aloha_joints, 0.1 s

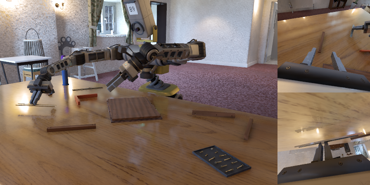R joints 85 30 -94 50 108 -30 159, 737 -186 805, 70 41 -58, -51 86 -1, 7. L joints 109 50 -107 71 126 -46 148, 646 253 928, 57 -51 -64, -66 -75 0, 52. Torso joints 237. Base. Camera 1310 906 1151, -77 -59 -26, -61 79 0
[1.894, 0.865, -1.869, 1.233, 2.198, -0.805, 2.589, 0.47, 1.487, 0.518, -1.649, 0.872, 1.889, -0.515, 2.770, 0.06, 0.237, 0.000, 0.000, 0.000]

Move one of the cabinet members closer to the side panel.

[1.782, 0.795, -1.842, 1.152, 2.207, -0.742, 2.536, 0.37, 1.510, 0.522, -1.652, 0.938, 1.872, -0.540, 2.790, 0.00, 0.237, 0.000, 0.000, 0.000]
